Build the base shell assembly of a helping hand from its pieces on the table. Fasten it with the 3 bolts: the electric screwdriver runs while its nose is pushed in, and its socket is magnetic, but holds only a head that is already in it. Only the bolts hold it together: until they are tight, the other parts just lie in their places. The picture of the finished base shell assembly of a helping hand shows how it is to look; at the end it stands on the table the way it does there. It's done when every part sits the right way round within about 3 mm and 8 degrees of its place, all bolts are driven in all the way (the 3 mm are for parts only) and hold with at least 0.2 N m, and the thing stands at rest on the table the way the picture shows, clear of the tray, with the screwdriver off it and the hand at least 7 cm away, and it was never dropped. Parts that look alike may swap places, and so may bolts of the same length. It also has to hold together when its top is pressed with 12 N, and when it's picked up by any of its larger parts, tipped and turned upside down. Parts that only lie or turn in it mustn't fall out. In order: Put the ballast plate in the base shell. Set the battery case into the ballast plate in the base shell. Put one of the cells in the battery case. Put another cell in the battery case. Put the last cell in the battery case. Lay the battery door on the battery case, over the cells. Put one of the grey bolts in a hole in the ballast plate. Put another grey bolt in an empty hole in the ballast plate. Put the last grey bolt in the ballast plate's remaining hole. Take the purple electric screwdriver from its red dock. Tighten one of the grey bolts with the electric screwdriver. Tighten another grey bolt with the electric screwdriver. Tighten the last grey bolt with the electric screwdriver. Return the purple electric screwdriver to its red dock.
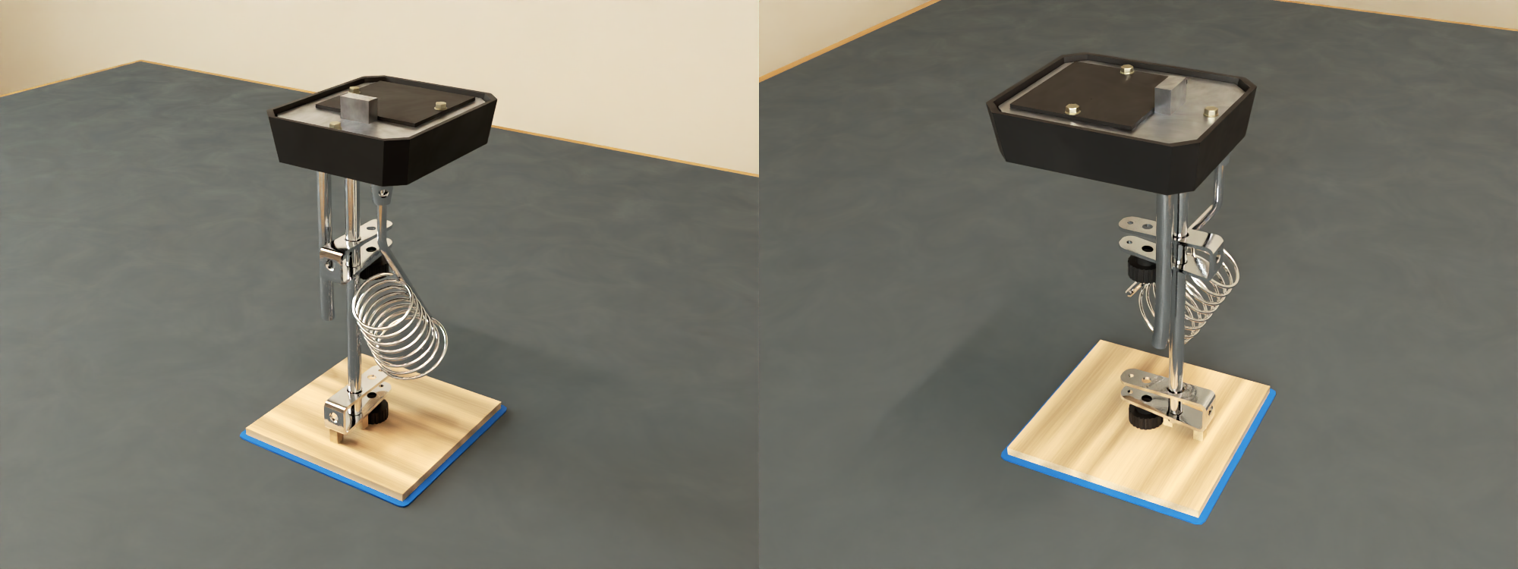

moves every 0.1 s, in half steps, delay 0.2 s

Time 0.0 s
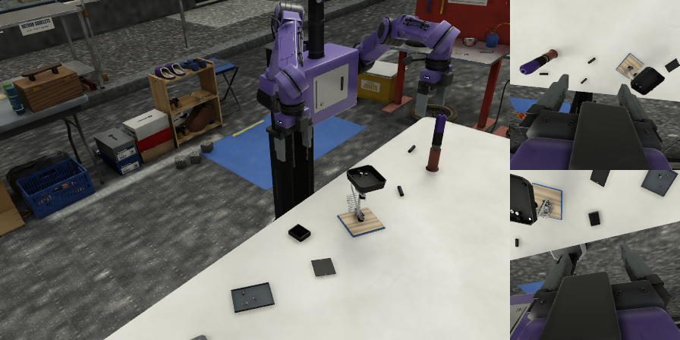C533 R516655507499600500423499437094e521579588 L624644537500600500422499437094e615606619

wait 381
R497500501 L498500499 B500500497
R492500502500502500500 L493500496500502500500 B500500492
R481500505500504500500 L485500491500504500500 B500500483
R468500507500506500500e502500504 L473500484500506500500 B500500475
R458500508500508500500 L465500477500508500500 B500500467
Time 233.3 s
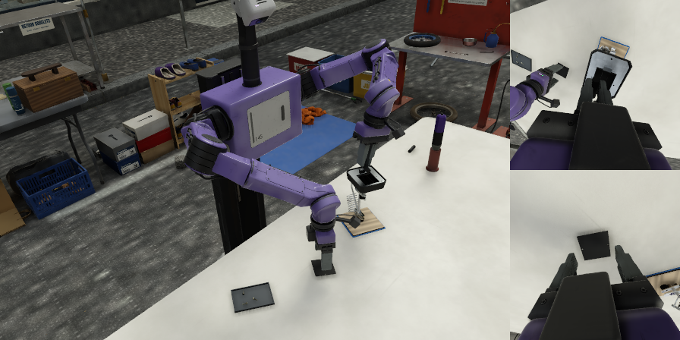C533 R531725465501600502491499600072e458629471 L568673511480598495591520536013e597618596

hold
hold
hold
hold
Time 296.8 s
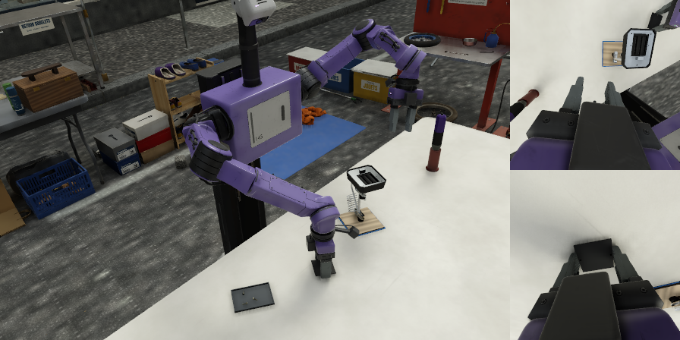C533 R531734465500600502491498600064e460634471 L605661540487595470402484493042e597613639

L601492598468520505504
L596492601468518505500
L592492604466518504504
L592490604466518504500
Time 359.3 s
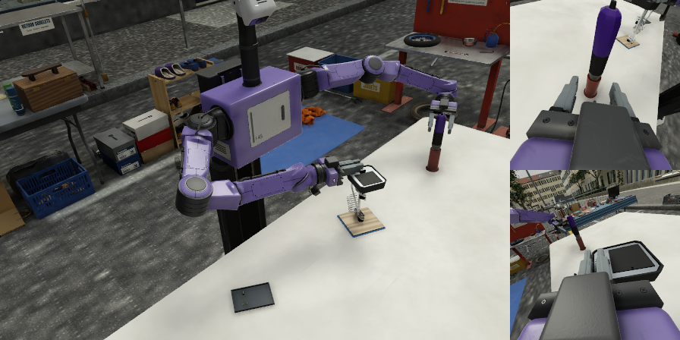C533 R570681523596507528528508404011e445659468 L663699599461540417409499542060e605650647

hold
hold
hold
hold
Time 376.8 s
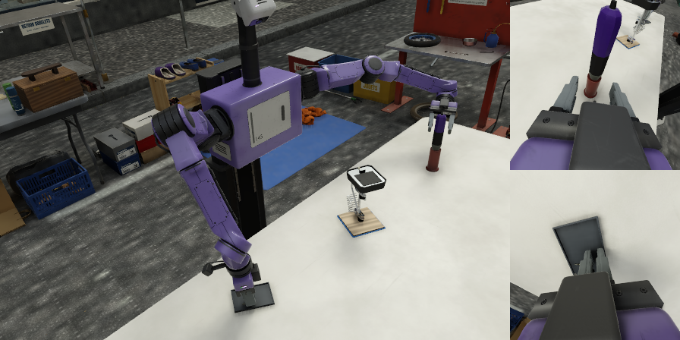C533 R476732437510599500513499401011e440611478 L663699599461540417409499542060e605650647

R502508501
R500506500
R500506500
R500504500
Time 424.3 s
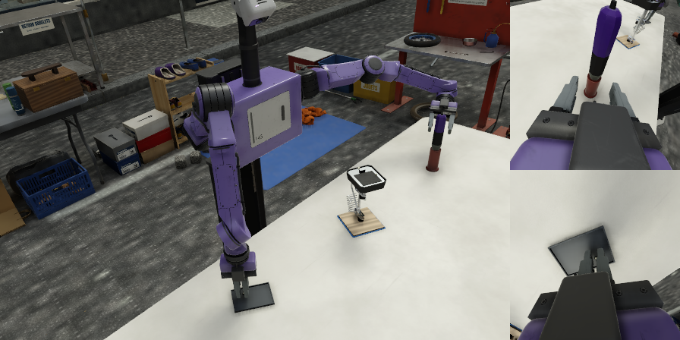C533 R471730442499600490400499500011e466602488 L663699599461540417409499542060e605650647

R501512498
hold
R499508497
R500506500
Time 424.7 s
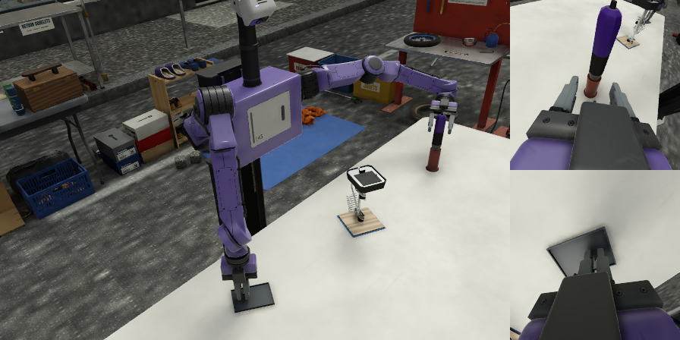C533 R472732442499600490400499499011e466604487 L663699599461540417409499542060e605650647

hold
R500504500
R500504500
R498506499
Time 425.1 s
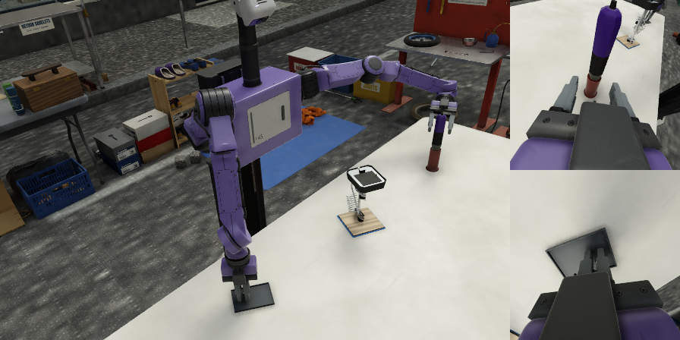C533 R472733442499599490400499499011e466604487 L663699599461540417409499542060e605650647

hold
R500500500
hold
hold
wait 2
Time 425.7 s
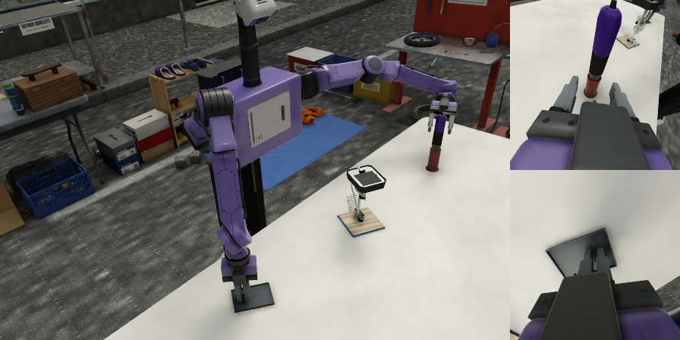C533 R472733442499600490400499499011e466604487 L663699599461540417409499542060e605650647

hold
R498502499500500500489
hold
hold
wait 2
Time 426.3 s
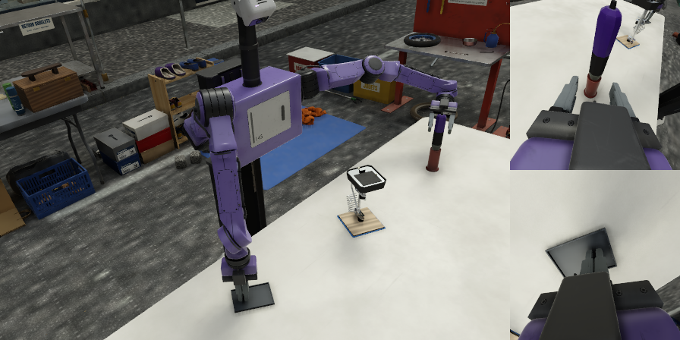C533 R472733442499600490400499499006e466604487 L663699599461540417409499542060e605650647

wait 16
R499492502
R497472501
R504446505501496498500
R518420512505486493500
R540406527508472484500
R564402544511460476500
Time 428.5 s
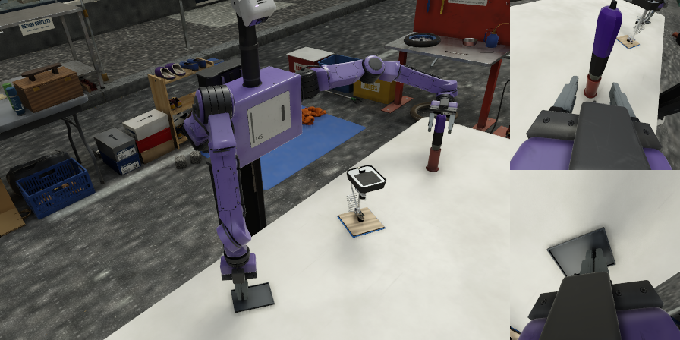C533 R472730442499600490400499499006e465602488 L663699599461540417409499542060e605650647

R586410559511450469500
R602418570511442462500
R612426577510436456500
R616432582507430451500
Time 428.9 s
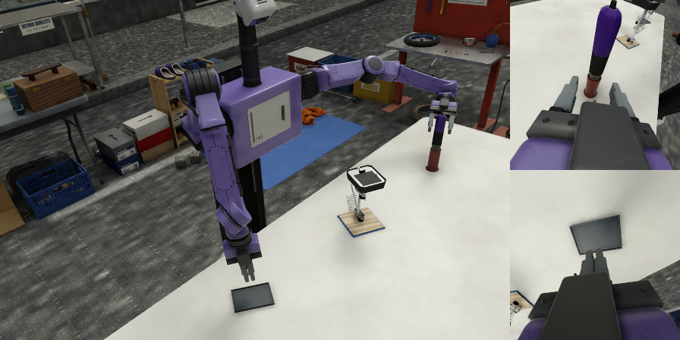C533 R479716447510599495402509482006e456593495 L663699599461540417409499542060e605650647

R620436584503426446500
R623440586499424441500
R626440586493424435500
R626438586490426430500
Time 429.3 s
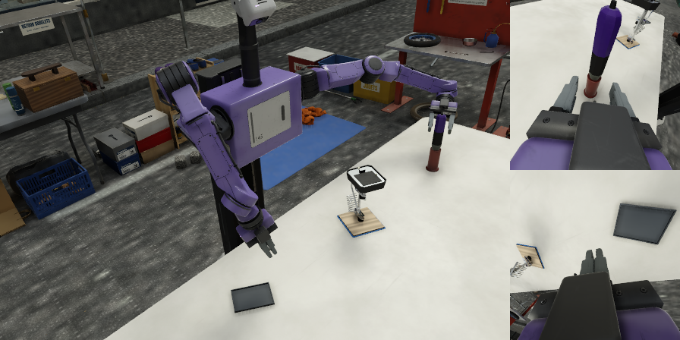C533 R496705459533594506418531451006e441591497 L663699599461540417409499542060e605650647

R627436584486430425500
R625434580481434422500
R624432577476438421500
R621428575471444418500
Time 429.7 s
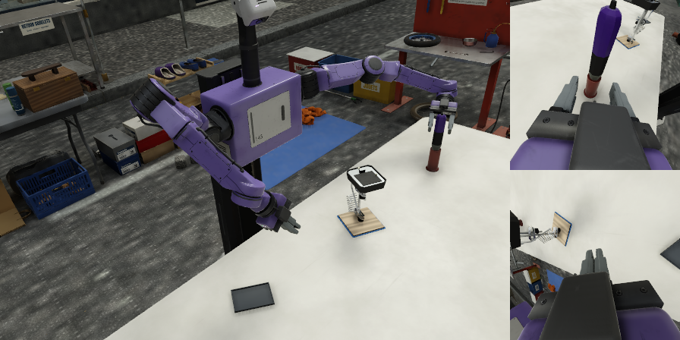C533 R515696472557580521458550425006e425600490 L663699599461540417409499542060e605650647

R618426576469452418500
R614424575469458418500
R609424574468466420500
R605426574470472424500
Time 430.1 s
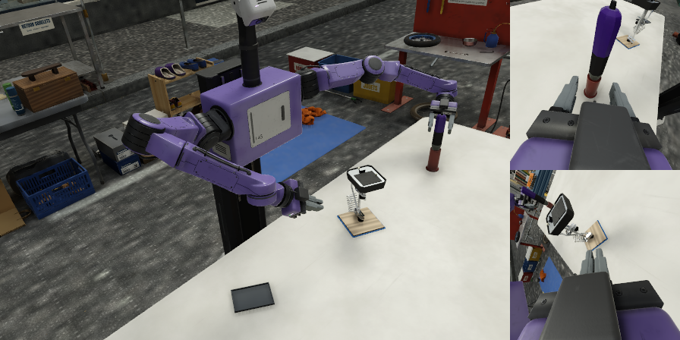C533 R534686485576556534505547412006e418619479 L663699599461540417409499542060e605650647

R600434570471480429500
R595444567475486437500
R588456562478490447500
R580472557483494457500
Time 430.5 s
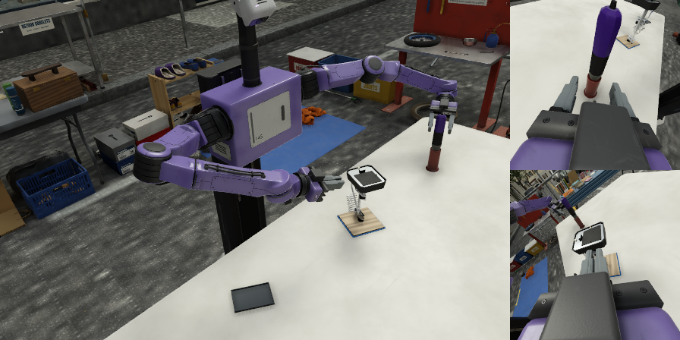C533 R550676497586529541535523409006e423635472 L663699599462540417409499542060e605650647

R563490546488496468500
R543512529493498478500
R523522516
R509520504497500493500
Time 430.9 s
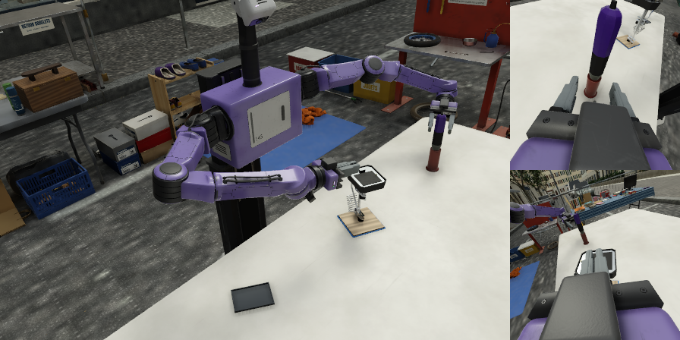C533 R563670506589512544544504410006e433648468 L663699599461540417409499542060e605650647

R502512501
hold
hold
hold
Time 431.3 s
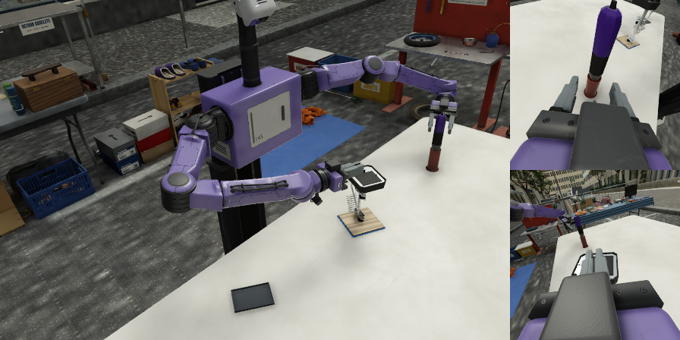C533 R566673508589508544544500410006e436655468 L663699599461540417409499542060e605650647

R500500500
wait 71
R500502500503500499500
R502506501506500502500
R501510503509500501500
R501512503
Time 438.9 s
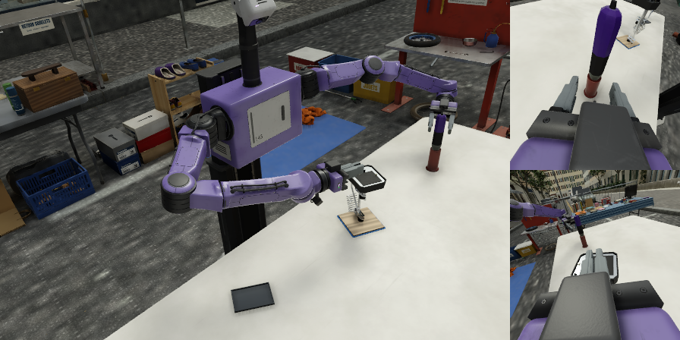C533 R566673508589508544544499410006e436655468 L663699599461540417409499542060e605650647

R499514502
R499514502
R498516499
R498516499
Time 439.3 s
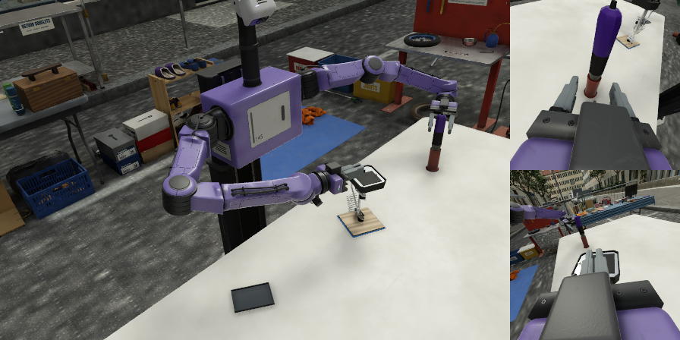C533 R566675508589507544544503410006e436658468 L663699599461540417409499542060e605650647

R498516499
R500514500
R500510500
R500508500
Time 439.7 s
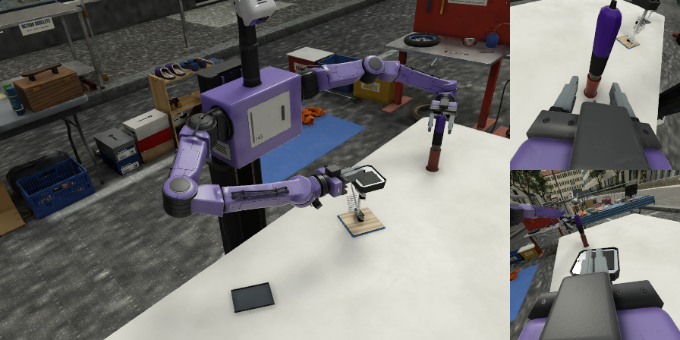C533 R566677508589507544544503410006e436659469 L663699599461540417409499542060e605650647

hold
R500504500
R502504501
R503504499
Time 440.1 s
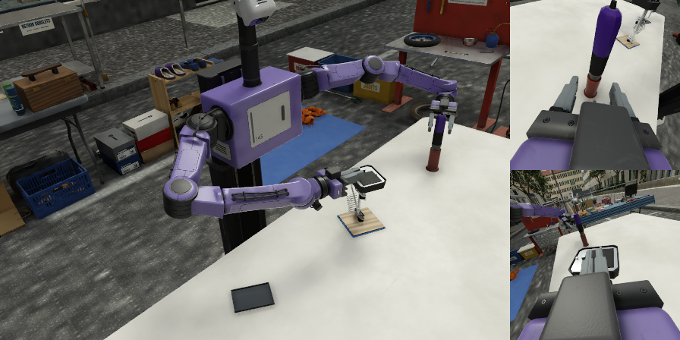C533 R566679508589507544544503410006e436660469 L663699599461540417409499542060e605650647

R503506499
R500500500
R501500498
hold
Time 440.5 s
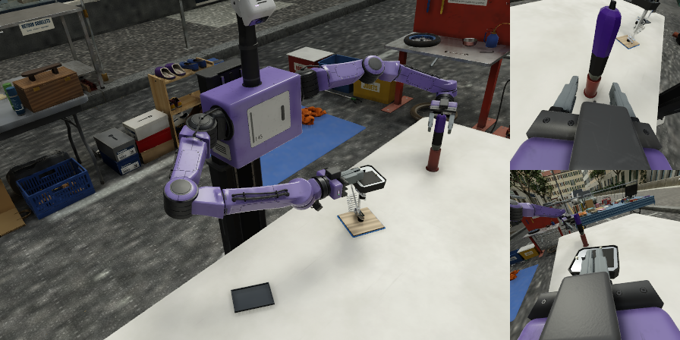C533 R566679508589506544544503410006e436661469 L663699599461540417409499542060e605650647

hold
hold
hold
hold
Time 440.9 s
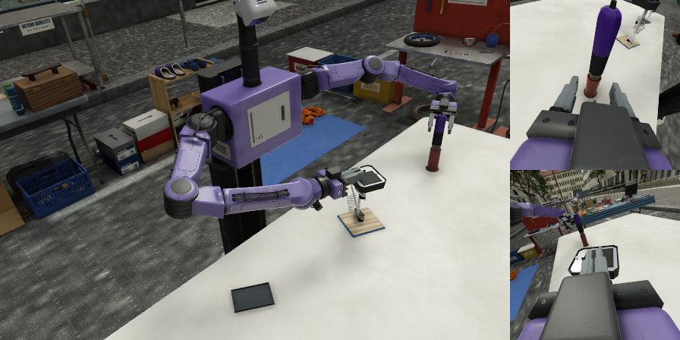C533 R566679508589507544544503410006e436660469 L663699599461540417409499542060e605650647

hold
R500502500
hold
R499504502
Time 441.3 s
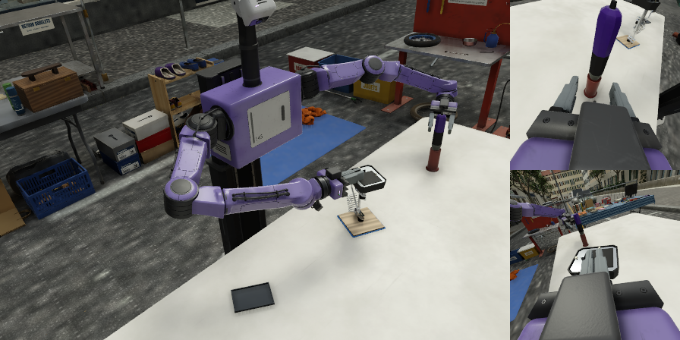C533 R566679508589507544544503410006e436660469 L663699599461540417409499542060e605650647

hold
R497500501
R497500501
hold
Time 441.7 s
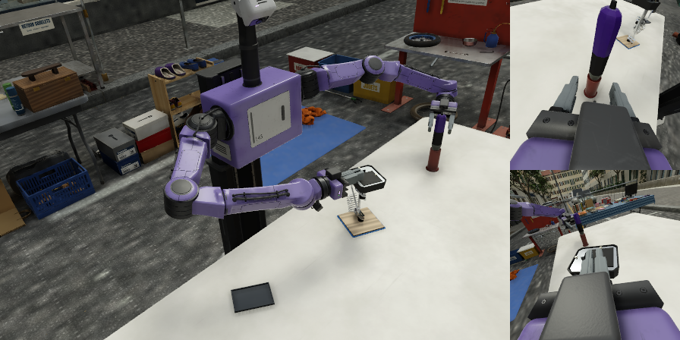C533 R566679508589507544544503410006e436661469 L663699599461540417409499542060e605650647

R498500499
hold
R499500497
R501500498
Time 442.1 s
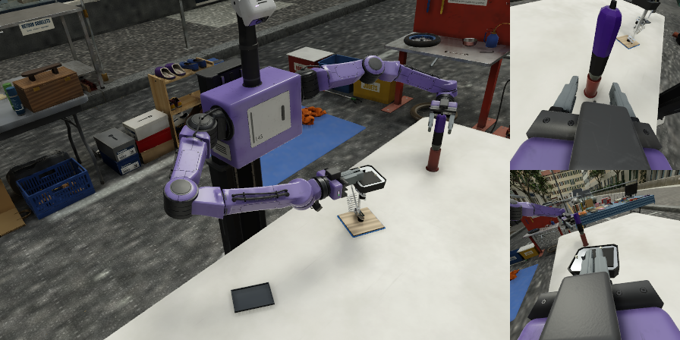C533 R566679508589507544544503410006e436661469 L663699599461540417409499542060e605650647

hold
hold
hold
R502498501
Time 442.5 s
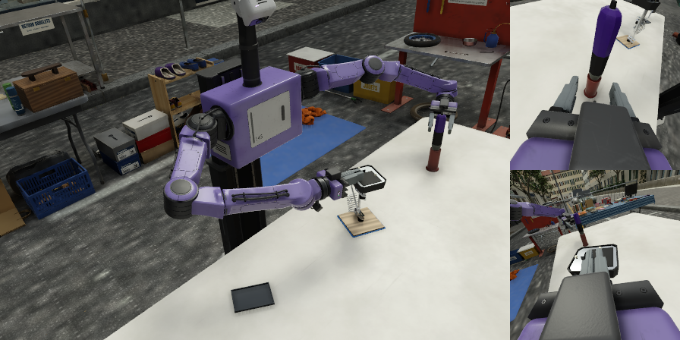C533 R566679508589507544544503410006e436661469 L663699599461540417409499542060e605650647

hold
R500500500
R498500499
hold
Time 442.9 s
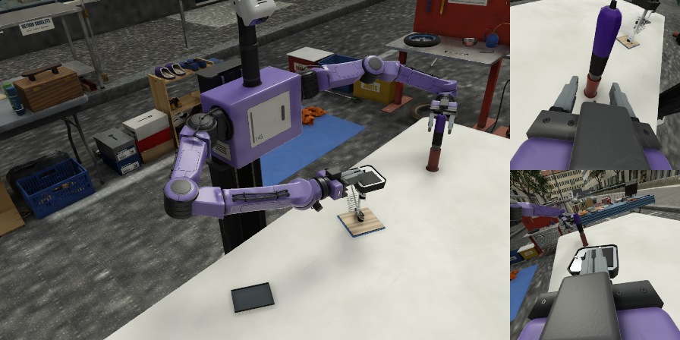C533 R566679508589507544544503410006e436661469 L663699599461540417409499542060e605650647

hold
hold
hold
hold
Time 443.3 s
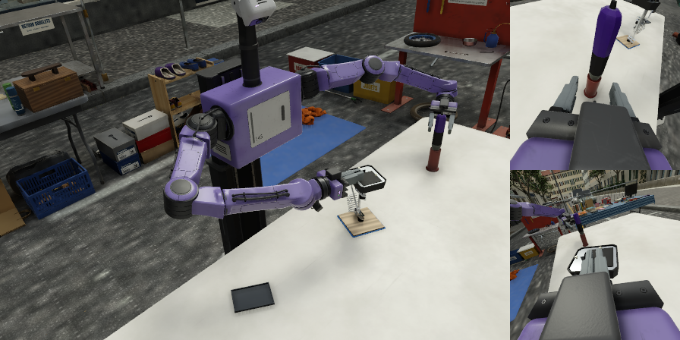C533 R566679508589507544544503410006e436661469 L663699599461540417409499542060e605650647

hold
hold
hold
R500502500
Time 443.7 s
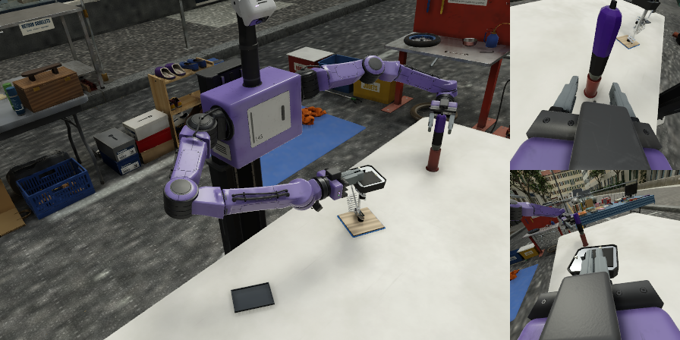C533 R566679508589507544544503410006e436661469 L663699599461540417409499542060e605650647

R500504500
hold
R500504500
R500504500
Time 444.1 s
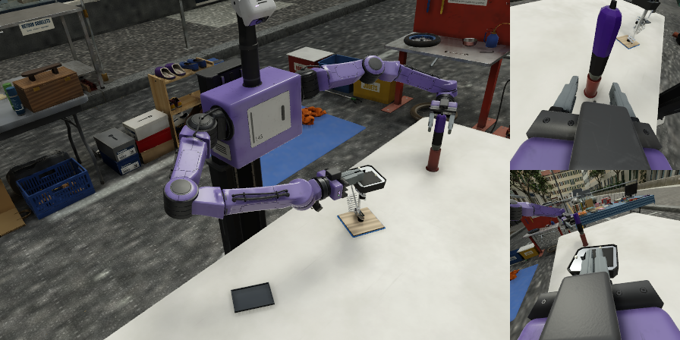C533 R566680508589507544544503410006e436661469 L663699599461540417409499542060e605650647

R500504500
R500504500
R500504500
hold
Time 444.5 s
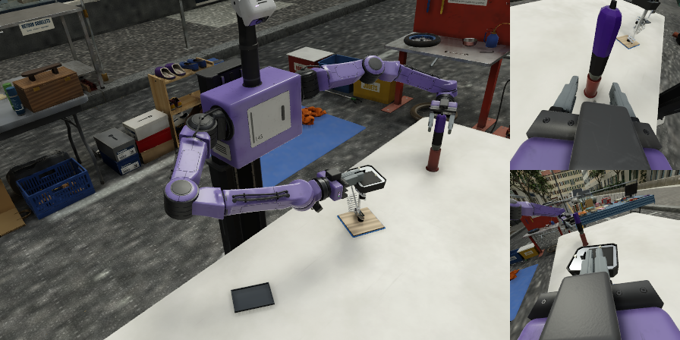C533 R566680508589507544544503410006e436661469 L663699599461540417409499542060e605650647

hold
R500504500
hold
hold
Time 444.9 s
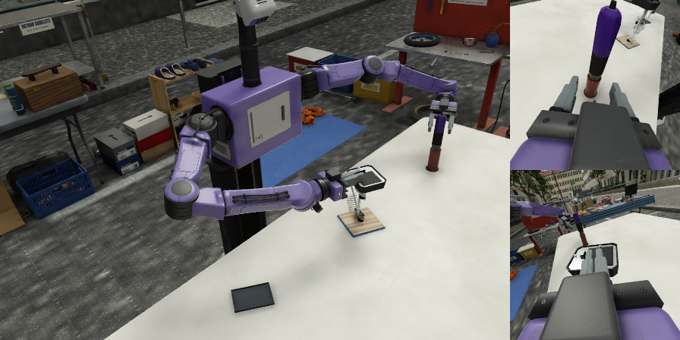C533 R566680508589506544544503410006e436662469 L663699599461540417409499542060e605650647

R500500500
hold
hold
hold
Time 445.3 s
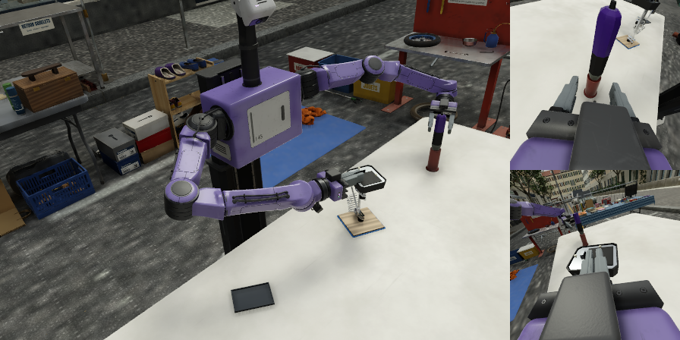C533 R566680508589506544544503410006e436662469 L663699599461540417409499542060e605650647

hold
hold
hold
hold
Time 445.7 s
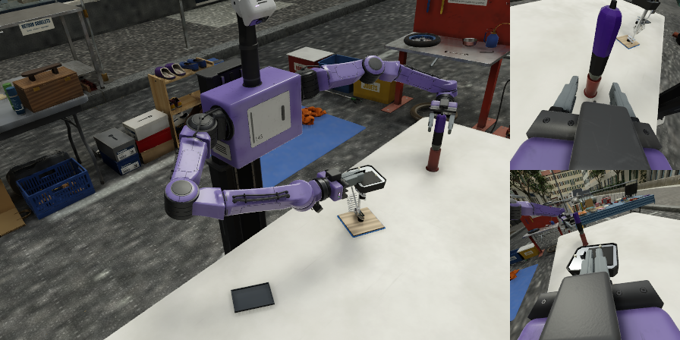C533 R566681508589507544544503410006e436662469 L663699599461540417409499542060e605650647

R500500500
hold
R502502501
R501502503
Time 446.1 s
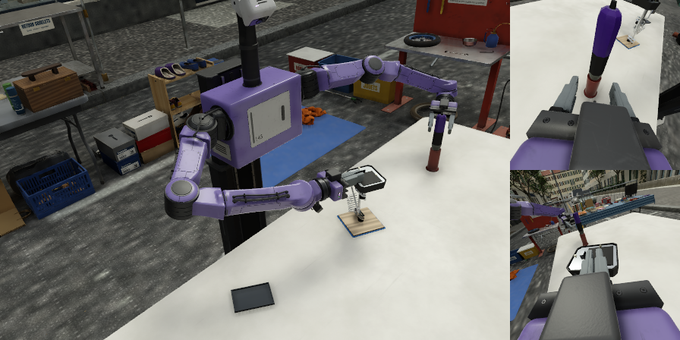C533 R566680508589507544544503410006e436662469 L663699599461540417409499542060e605650647

R499500502
hold
R497500501
hold
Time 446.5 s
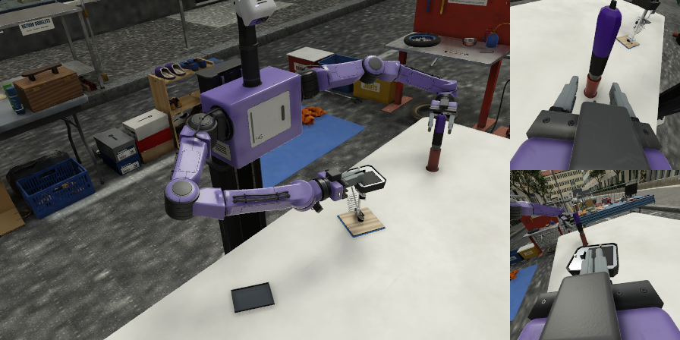C533 R566681508589507544544503410006e436662469 L663699599461540417409499542060e605650647

R498500499
hold
R499500497
hold
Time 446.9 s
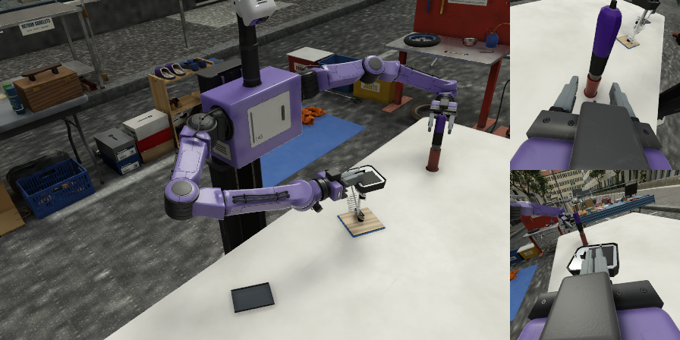C533 R566681508589507544544503410006e436662469 L663699599461540417409499542060e605650647

hold
hold
R500500500
hold
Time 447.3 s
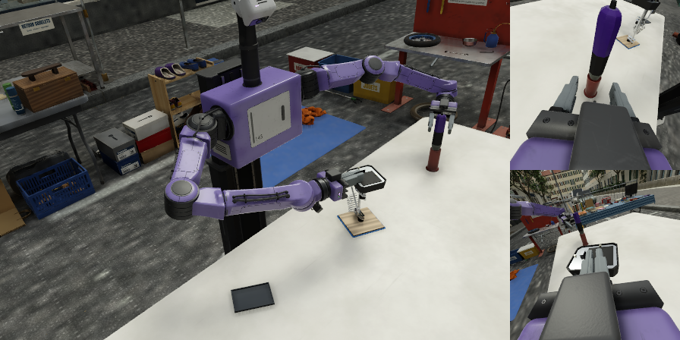C533 R566681508589507544544503410006e436662469 L663699599461540417409499542060e605650647

hold
hold
hold
hold
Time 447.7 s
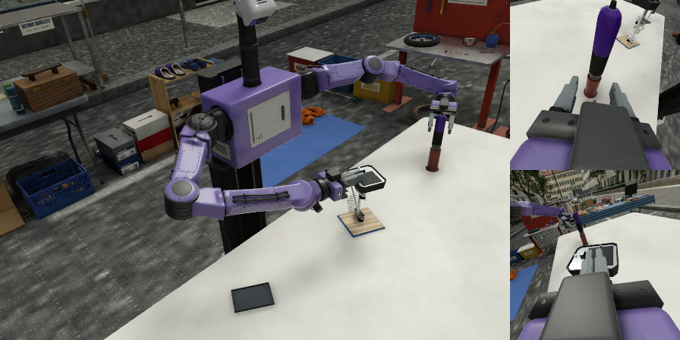C533 R566681508589507544544503410006e436662469 L663699599461540417409499542060e605650647

hold
hold
R500500500500500500514
R500500500500500500505
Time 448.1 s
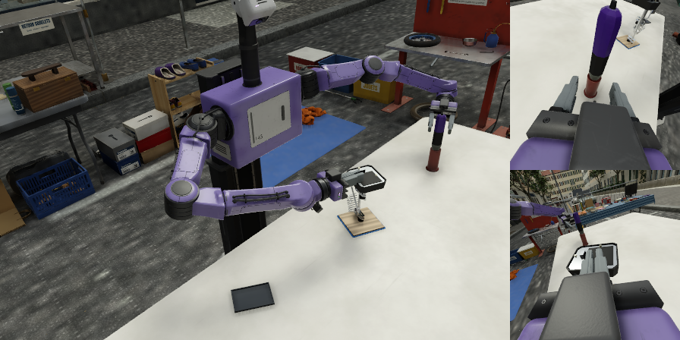C533 R566681508589507544544503410006e436662469 L663699599461540417409499542060e605650647

hold
hold
hold
hold
